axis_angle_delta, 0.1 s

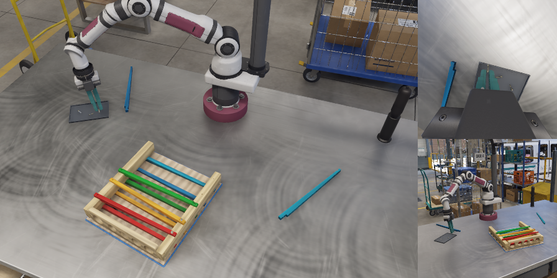R 208 -431 807, 5 12 -99, 65 -76 -6, 6. Camera 1027 354 1741, -63 -26 -73, -36 93 -2

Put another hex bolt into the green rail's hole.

position: 4.3 2.3 1.5; rotation: 0.61 -0.10 -0.78 14.1; gripper: 0.0
